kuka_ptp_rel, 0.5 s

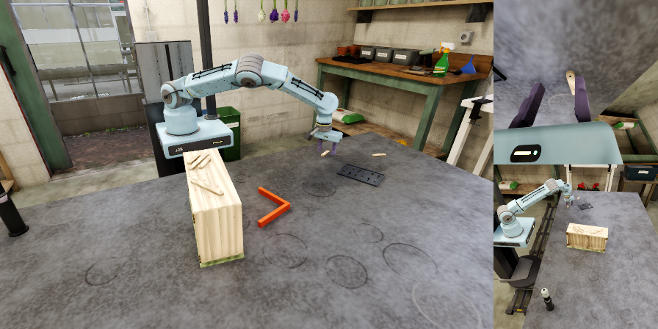R joints -30 69 45 70 -67 69 -57, 458 508 35, -2 3 -100, -89 -45 0, 50. Torso joints 492. Base. Camera 1272 -188 521, -81 34 -48, 40 91 -2

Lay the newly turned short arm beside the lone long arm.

PTP_REL {A1 0.17, A2 -0.13, A3 1.94, A4 -1.86, A5 -2.48, A6 4.82, A7 -37.51}
GRIP(68.1)
